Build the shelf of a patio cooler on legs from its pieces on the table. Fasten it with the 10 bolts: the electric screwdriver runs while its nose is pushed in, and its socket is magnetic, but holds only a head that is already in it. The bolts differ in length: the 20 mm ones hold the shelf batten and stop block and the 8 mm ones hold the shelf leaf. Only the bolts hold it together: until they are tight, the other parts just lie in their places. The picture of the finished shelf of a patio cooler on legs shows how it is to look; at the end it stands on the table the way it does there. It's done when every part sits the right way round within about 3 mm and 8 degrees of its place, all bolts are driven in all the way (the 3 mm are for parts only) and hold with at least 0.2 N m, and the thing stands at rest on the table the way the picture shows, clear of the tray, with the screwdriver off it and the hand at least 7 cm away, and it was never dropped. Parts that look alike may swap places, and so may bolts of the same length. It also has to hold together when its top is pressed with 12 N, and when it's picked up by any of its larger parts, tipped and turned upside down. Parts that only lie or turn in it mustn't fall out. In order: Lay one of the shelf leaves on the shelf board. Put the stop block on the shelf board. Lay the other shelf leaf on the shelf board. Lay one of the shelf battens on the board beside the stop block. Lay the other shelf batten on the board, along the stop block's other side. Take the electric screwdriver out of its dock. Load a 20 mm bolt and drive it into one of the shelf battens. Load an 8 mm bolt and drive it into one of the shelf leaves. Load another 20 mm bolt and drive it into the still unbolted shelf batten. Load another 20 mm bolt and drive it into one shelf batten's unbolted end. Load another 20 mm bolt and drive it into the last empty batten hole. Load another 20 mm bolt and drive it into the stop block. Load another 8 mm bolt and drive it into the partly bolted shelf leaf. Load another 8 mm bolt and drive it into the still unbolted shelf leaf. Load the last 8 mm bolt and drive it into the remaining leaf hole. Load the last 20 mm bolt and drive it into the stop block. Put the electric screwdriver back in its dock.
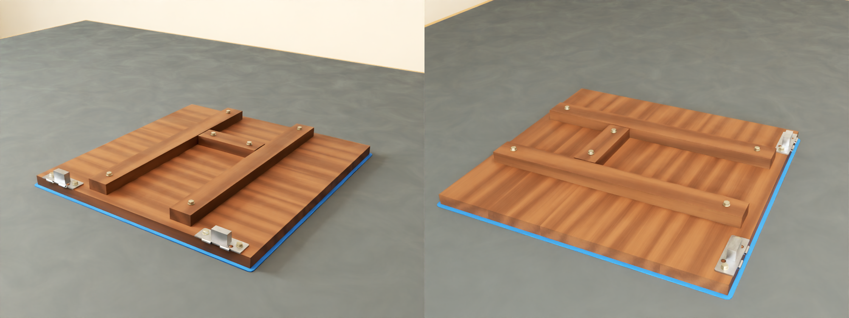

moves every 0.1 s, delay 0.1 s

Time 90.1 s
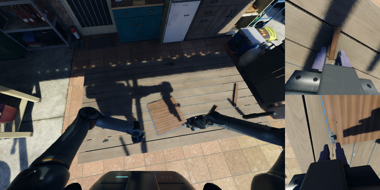C568 R595717265501600503469497595020e634589242 L490733243501600500412502452037e426627269 E500569

L500501500
L499500500500500500464
hold
hold
hold
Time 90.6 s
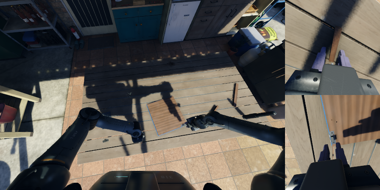C568 R595717265501600503469497595020e634589242 L490734243502600501412502452037e427627269 E500569

hold
hold
hold
hold
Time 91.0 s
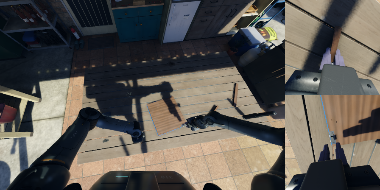C568 R595717265501600503469497595020e634589242 L490734243502600501412502452013e427627269 E500569

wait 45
R495498501501497501524 L501495500
R486496503504491504500 L501484500
R475493506506485509500 L506474505500501496500
R466491508507480513500 L514469512499501490500
